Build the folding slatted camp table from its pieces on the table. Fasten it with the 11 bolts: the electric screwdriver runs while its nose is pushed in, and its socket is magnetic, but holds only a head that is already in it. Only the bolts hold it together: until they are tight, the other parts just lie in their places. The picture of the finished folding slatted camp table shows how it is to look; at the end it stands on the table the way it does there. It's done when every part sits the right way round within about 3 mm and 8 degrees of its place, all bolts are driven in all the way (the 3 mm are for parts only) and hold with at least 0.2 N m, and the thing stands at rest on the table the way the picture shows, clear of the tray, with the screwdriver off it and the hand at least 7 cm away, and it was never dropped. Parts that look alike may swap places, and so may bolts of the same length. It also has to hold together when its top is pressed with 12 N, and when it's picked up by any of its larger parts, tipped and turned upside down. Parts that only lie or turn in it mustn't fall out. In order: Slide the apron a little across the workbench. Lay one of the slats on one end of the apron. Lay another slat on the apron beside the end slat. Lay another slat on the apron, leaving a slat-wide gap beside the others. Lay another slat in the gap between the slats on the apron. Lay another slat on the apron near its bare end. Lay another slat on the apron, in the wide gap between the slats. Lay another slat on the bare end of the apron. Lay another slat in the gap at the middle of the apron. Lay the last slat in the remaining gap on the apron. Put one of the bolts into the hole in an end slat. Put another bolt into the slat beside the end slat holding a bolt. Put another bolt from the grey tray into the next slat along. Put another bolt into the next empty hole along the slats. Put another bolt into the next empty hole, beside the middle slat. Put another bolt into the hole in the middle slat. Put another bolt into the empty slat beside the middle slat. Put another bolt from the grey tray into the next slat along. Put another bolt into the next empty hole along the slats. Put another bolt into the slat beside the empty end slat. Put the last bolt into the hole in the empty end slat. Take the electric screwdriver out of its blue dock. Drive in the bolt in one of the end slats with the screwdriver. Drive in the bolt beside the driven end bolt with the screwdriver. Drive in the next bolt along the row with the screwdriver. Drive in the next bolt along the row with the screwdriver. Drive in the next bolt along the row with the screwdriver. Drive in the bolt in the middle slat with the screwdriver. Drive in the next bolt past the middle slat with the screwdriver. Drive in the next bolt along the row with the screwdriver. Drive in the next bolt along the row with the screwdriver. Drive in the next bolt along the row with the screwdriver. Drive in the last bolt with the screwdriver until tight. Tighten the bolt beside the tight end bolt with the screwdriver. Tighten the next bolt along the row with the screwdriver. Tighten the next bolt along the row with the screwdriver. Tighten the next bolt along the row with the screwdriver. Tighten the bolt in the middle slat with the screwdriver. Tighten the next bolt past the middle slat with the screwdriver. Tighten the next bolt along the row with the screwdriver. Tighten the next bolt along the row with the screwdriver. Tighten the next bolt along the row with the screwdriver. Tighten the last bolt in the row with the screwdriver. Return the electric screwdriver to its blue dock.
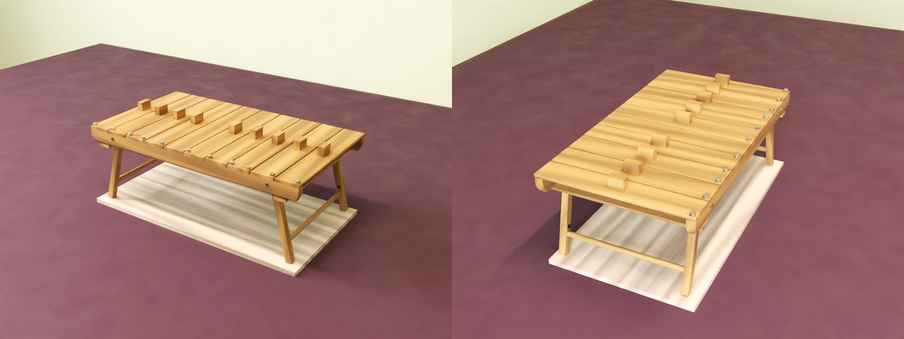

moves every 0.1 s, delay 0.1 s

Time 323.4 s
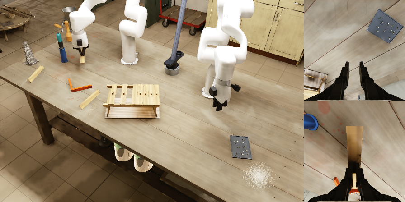C541 R384753669500600500595500531007e464644717 L585735517500600500536500407024e605642617

R523491452500462500500
R526492454500463500500
R529492454499461499500e487501503
R531492456499461499500
R532492460500462500500
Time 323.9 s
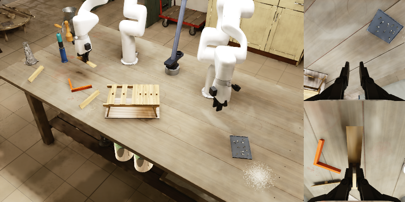C541 R397749645500600500553500585007e459645719 L585735517500600500536500407024e605642617

R533493462500462500500
R534493462500461500500
R532494462500462499500e485498489
R530493459500461499500
R526494458500463499500
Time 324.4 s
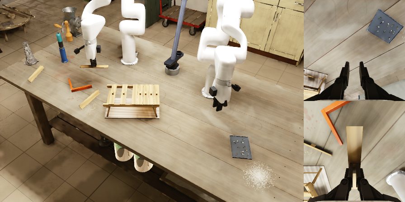C541 R413745625500600501487499599007e452643713 L585735517500600500536500407024e605642617

R524494454499463500500
R522495453499464500500
R520496451499465500500
R520496448500466500500
R519497447500467500500
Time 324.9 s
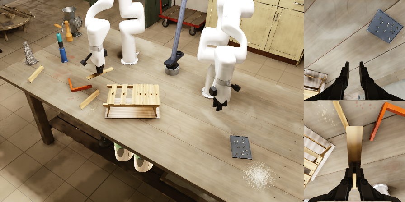C541 R425743601500600501430499571007e453641692 L585735517500600499536499407024e605642617

R520497447499467500500
R519498449499468500500
R518499449499470500500
R517501453500473499500
R514504460500477500500
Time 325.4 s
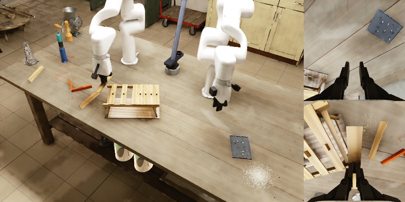C541 R435742574500600500403500523007e463645669 L585735517500600499536499407024e605642617

R509507471499483500500
R505510483499490500500
R502510491500495500500
R500507497
R500504499
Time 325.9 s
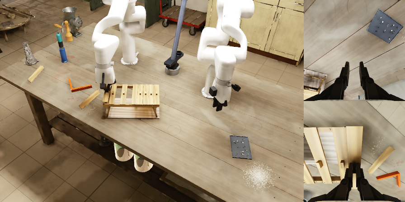C541 R438746563500600501400500500007e465649660 L585735517500600499536500407024e605642617

R500502500
hold
hold
hold
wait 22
R500501501499500500500
